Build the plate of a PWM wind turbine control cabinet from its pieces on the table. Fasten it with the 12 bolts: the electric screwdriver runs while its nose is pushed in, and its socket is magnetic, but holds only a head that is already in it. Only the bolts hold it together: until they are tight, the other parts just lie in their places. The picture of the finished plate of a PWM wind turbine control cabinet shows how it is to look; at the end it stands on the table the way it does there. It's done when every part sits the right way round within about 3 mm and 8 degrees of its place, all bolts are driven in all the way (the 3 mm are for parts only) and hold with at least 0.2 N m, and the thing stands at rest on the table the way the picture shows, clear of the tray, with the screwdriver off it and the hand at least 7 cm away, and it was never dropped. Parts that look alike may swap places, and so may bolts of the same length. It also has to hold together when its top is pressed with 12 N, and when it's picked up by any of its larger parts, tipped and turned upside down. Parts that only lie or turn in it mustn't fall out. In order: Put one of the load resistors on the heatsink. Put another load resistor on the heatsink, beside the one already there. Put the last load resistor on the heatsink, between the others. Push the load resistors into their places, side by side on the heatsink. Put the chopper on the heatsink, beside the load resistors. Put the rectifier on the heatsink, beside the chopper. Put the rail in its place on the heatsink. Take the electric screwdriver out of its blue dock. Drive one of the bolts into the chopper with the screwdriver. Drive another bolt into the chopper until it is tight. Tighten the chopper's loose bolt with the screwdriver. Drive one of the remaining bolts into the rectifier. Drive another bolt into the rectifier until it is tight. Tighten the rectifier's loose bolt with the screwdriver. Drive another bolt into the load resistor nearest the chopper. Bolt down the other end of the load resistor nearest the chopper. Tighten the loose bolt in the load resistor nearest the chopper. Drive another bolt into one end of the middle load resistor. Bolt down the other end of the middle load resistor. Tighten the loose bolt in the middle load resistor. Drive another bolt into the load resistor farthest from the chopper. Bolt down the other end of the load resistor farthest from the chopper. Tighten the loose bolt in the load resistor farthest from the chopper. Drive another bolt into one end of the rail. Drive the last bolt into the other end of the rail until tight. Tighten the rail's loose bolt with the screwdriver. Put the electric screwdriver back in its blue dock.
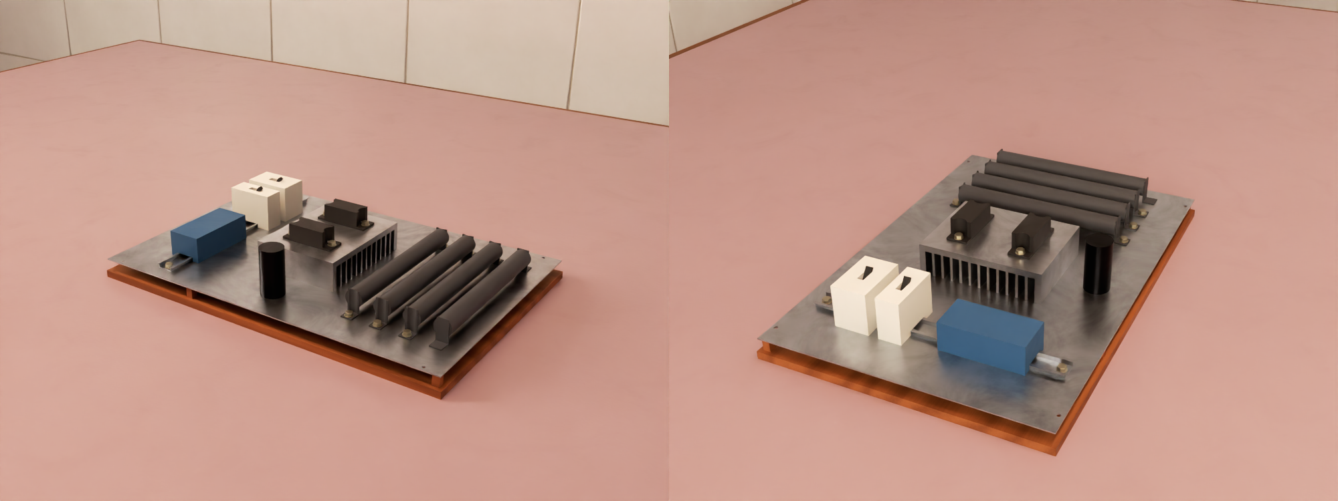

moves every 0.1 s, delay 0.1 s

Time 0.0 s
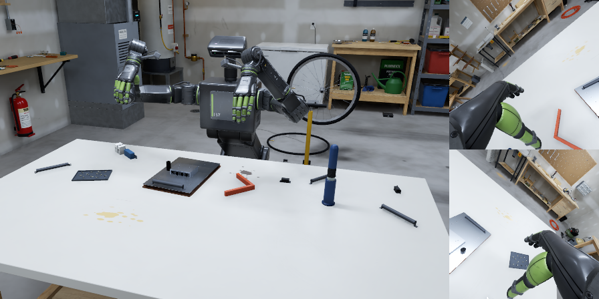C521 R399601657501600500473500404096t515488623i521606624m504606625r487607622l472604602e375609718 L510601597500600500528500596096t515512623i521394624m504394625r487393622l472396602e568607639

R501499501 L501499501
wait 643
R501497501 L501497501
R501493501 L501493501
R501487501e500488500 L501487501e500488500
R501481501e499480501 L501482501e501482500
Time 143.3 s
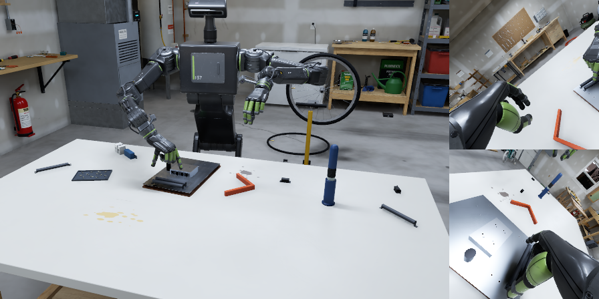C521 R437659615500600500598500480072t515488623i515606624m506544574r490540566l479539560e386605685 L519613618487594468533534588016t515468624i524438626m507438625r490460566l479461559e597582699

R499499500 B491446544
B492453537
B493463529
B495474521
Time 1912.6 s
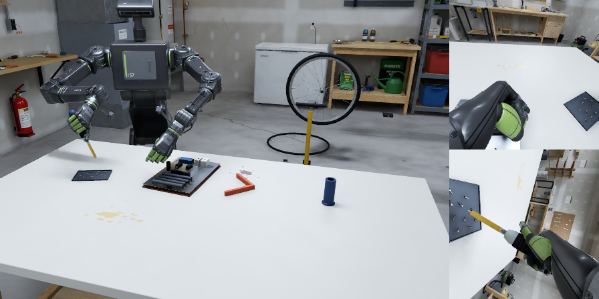C521 R336632633424556468544508411000t564597577i521532576m506529564r489531568l473538570e295605703 L418656621438577514509490599000t521456580i517453624m506456574r490460566l478462560e480594706

R510488508495487510500
R510489508495487509500
R509490509496488509500
R507491509496490508500
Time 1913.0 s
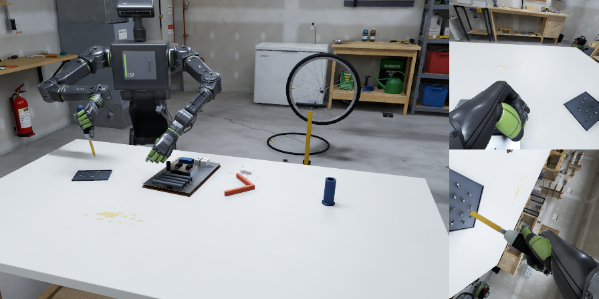C521 R340627635425541448560509420000t564597577i521532576m506529564r489531568l473538570e292603705 L418656621438577514509490599000t521456580i517453624m506456574r490460566l478462560e480594706

R506492507496491506500
R505495506498493505500
R503497504
hold
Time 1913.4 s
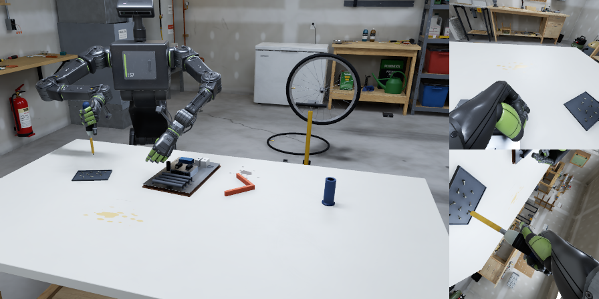C521 R343624638429530437569512428000t564597577i521532576m506529564r489531568l473538570e289602706 L418656621438577514509490599000t521456580i517453624m506456574r490460566l478462560e480594706

hold
hold
hold
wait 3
B500501501
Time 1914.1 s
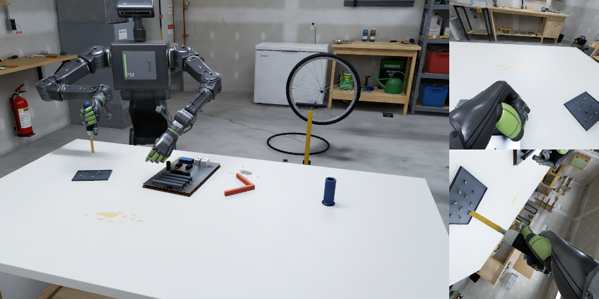C521 R344624638429529436569513429000t564597577i521532576m506529564r489531568l473538570e290602706 L418656621438577514509490599000t521456580i517453624m506456574r490460566l478462560e480594706

B502507508
B505519522
B509533538
B511545551
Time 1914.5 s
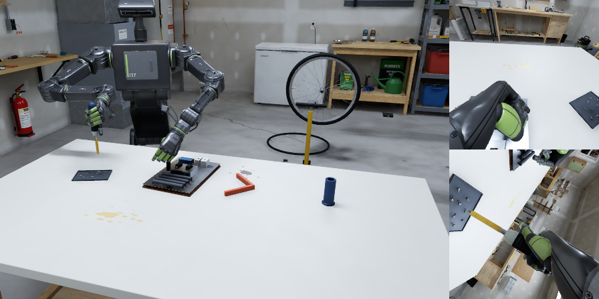C521 R353624635432530433572512432000t564597577i521532576m506529564r489531568l473538570e295602702 L429655622438578511505490599000t521456580i517453624m506456574r490460566l478462560e486594708

B513553560
B513556564
R498497503 B513556563
B511550557
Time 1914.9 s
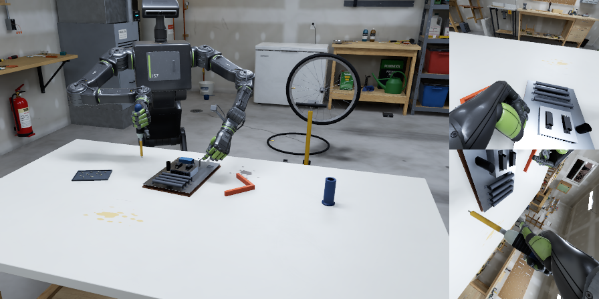C521 R406624628445529422583513446000t564597577i521532576m506529564r489531568l473538570e333602684 L483656628436577500487489599000t521456580i517453624m506456574r490460566l478462560e519594723

B510542549
R496498501500500499500 B507531536
R495499500 B504518520
hold
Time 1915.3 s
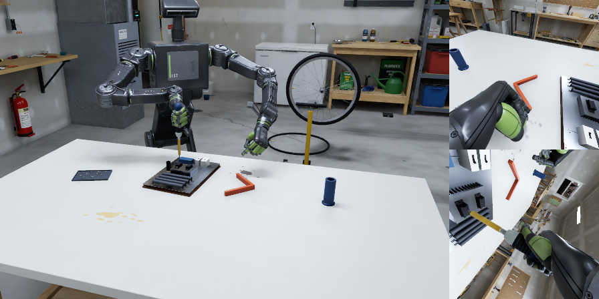C521 R443623630455529415589513457000t564597577i521532576m506529564r489531568l473538570e366602674 L519656640436577491474490596000t521456580i517453624m506456574r490460566l478462560e545593740

hold
hold
hold
hold
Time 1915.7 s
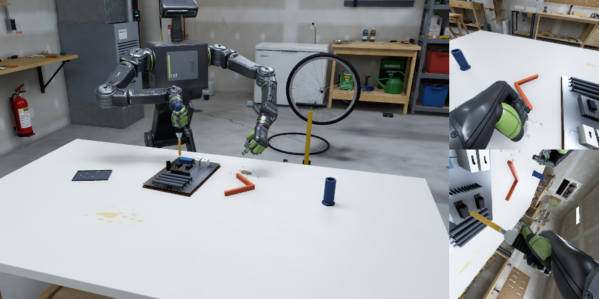C521 R441624629456529415590512457000t564597577i521532576m506529564r489531568l473538570e368602674 L517655640437577491474490596000t521456580i517453624m506456574r490460566l478462560e546593741

hold
hold
hold
hold
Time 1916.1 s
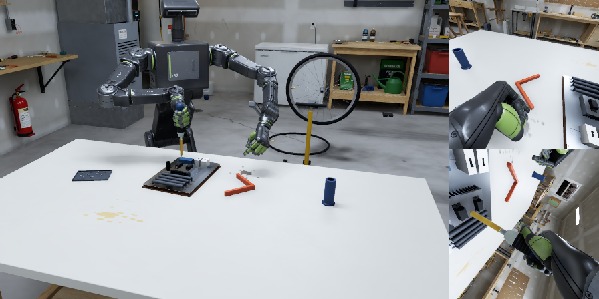C521 R443623630456529415590512458000t564597577i521532576m506529564r489531568l473538570e368602674 L519656641437577491474489596000t521456580i517453624m506456574r490460566l478462560e547594742

hold
hold
hold
hold
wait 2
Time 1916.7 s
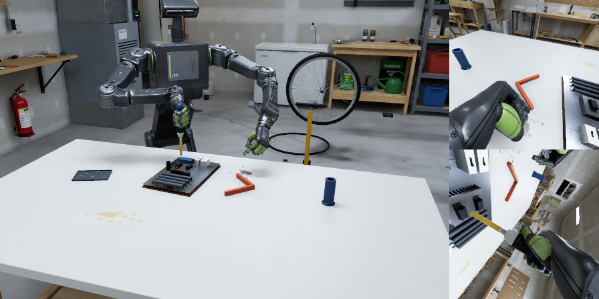C521 R443623630456529415590512458000t564597577i521532576m506529564r489531568l473538570e368602674 L519656640437577491474490596000t521456580i517453624m506456574r490460566l478462560e547594742

hold
hold
hold
hold
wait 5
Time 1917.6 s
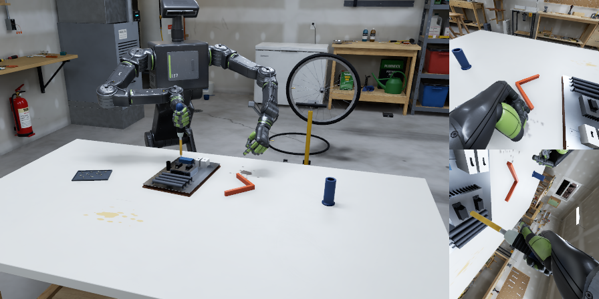C521 R443623630456529415590512458000t564597577i521532576m506529564r489531568l473538570e368602674 L519656640437577491474490596000t521456580i517453624m506456574r490460566l478462560e547594742

hold
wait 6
R499497501
hold
R498503502
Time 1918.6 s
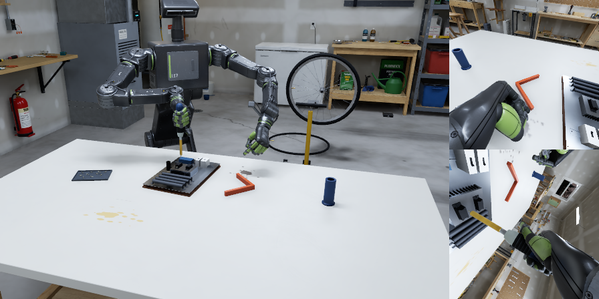C521 R443623630456529415590512458000t564597577i521532576m506529564r489531568l473538570e368602674 L519656640437577491474490596000t521456580i517453624m506456574r490460566l478462560e547594742

R498511502
R499514501
R500510501
R500505502
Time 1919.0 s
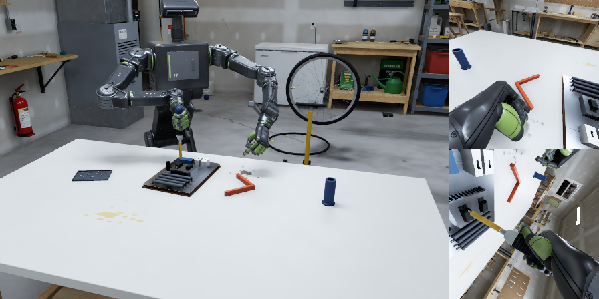C521 R442627630456529415590512458000t564597577i521532576m506529564r489531568l473538570e368604675 L519656640437577491474490596000t521456580i517453624m506456574r490460566l478462560e547594742

R499501502
hold
hold
hold
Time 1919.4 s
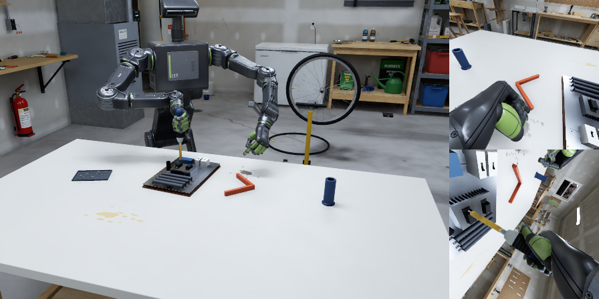C521 R442629630456529415590512458000t564597577i521532576m506529564r489531568l473538570e368605675 L519656640437577491474490596000t521456580i517453624m506456574r490460566l478462560e547594742

hold
hold
hold
hold
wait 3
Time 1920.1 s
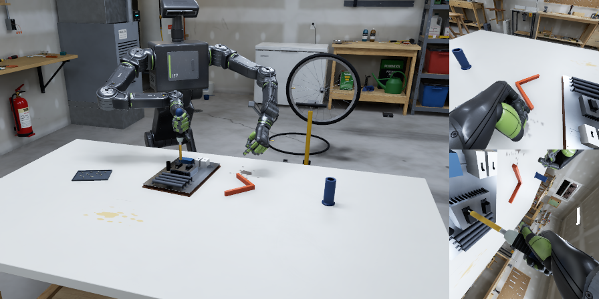C521 R442629630456529415590512458000t564597577i521532576m506529564r489531568l473538570e368605675 L519656640437577491474490596000t521456580i517453624m506456574r490460566l478462560e547594742

hold
hold
hold
hold
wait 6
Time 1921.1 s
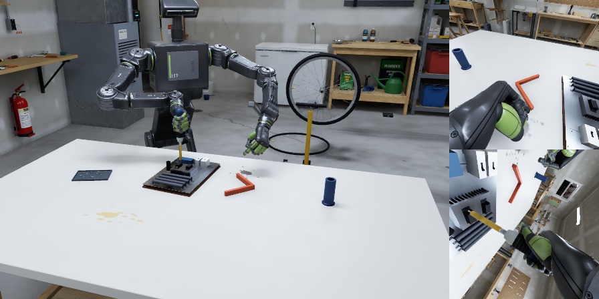C521 R442629630456529415590512458000t564597577i521532576m506529564r489531568l473538570e368605675 L519656640437577491474490596000t521456580i517453624m506456574r490460566l478462560e547594742

hold
hold
hold
hold
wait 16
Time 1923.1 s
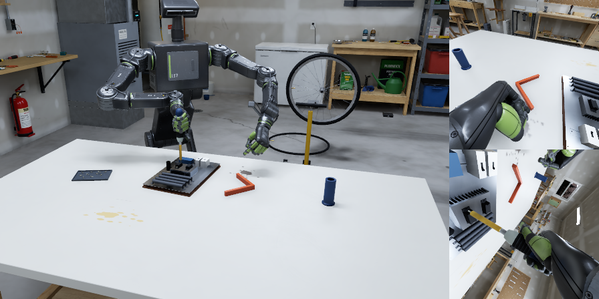C521 R442629630456529415590512458000t564597577i521532576m506529564r489531568l473538570e368605675 L519656640437577491474490596000t521456580i517453624m506456574r490460566l478462560e547594742

hold
hold
hold
hold
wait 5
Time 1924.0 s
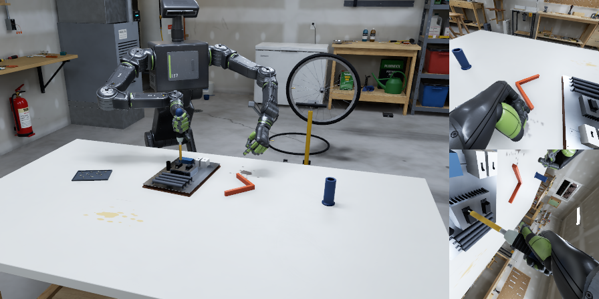C521 R442629630456529415590512458000t564597577i521532576m506529564r489531568l473538570e368605675 L519656640437577491474490596000t521456580i517453624m506456574r490460566l478462560e547594742

hold
hold
hold
hold
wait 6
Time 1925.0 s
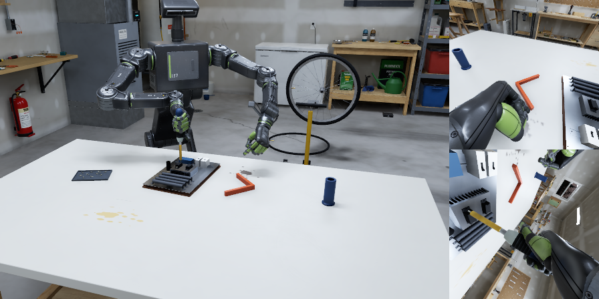C521 R442629630456529415590512458000t564597577i521532576m506529564r489531568l473538570e368605675 L519656640437577491474490596000t521456580i517453624m506456574r490460566l478462560e547594742

hold
hold
hold
hold
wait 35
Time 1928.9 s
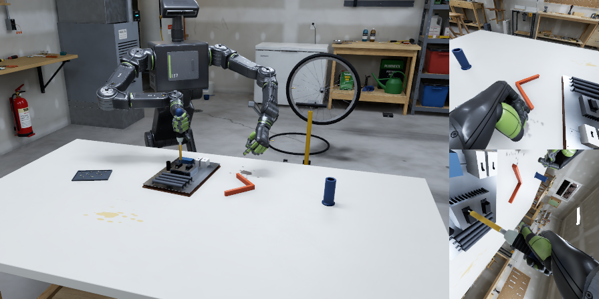C521 R442629630456529415590512458000t564597577i521532576m506529564r489531568l473538570e368605675 L519656640437577491474490596000t521456580i517453624m506456574r490460566l478462560e547594742

hold
hold
hold
hold
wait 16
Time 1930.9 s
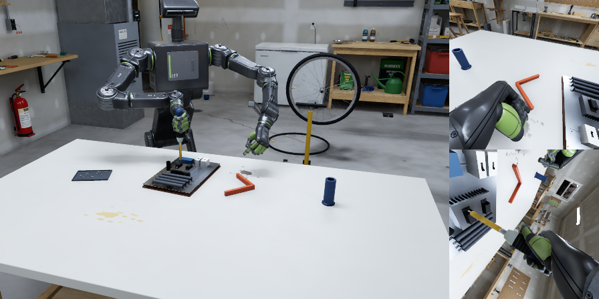C521 R442629630456529415590512458000t564597577i521532576m506529564r489531568l473538570e368605675 L519656640437577491474490596000t521456580i517453624m506456574r490460566l478462560e547594742

hold
hold
hold
hold
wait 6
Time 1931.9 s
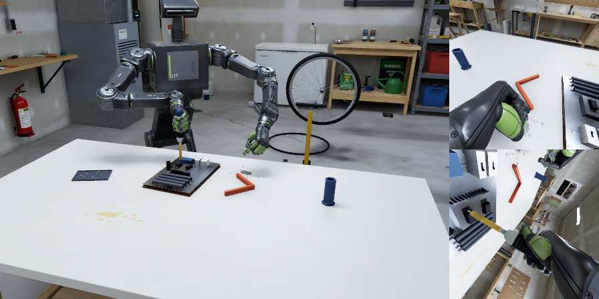C521 R442629630456529415590512458000t564597577i521532576m506529564r489531568l473538570e368605675 L519656640437577491474490596000t521456580i517453624m506456574r490460566l478462560e547594742

hold
hold
hold
hold
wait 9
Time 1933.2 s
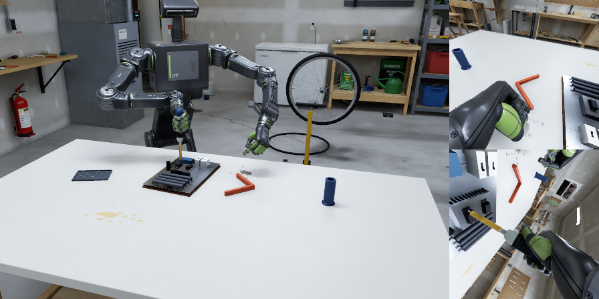C521 R442629630456529415590512458000t564597577i521532576m506529564r489531568l473538570e368605675 L519656640437577491474490596000t521456580i517453624m506456574r490460566l478462560e547594742

hold
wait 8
R500501500500501499500
R499505499
R499505500499500499500
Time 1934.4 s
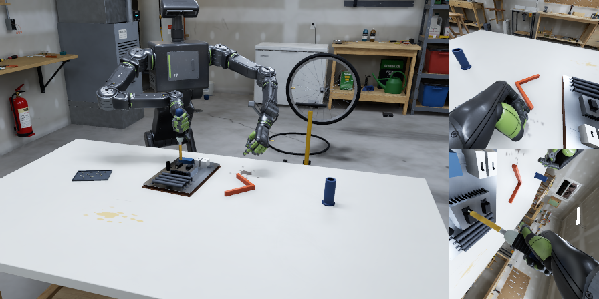C521 R442629630456529415590512457000t564597577i521532576m506529564r489531568l473538570e368605675 L519656640437577491474490596000t521456580i517453624m506456574r490460566l478462560e547594742

R499503500
R500502501
hold
hold
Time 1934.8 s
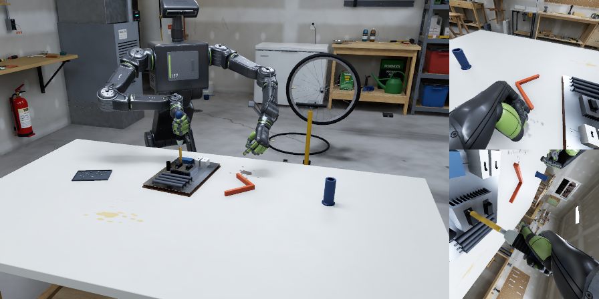C521 R442632629456528415590511457000t564597577i521532576m506529564r489531568l473538570e368606676 L519656640437577491474490596000t521456580i517453624m506456574r490460566l478462560e547594742

R500499501
hold
hold
hold
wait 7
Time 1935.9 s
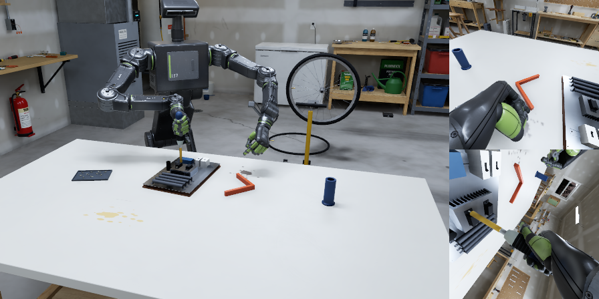C521 R442632629456528415590511457000t564597577i521532576m506529564r489531568l473538570e368606676 L519656640437577491474490596000t521456580i517453624m506456574r490460566l478462560e547594742

hold
hold
hold
hold
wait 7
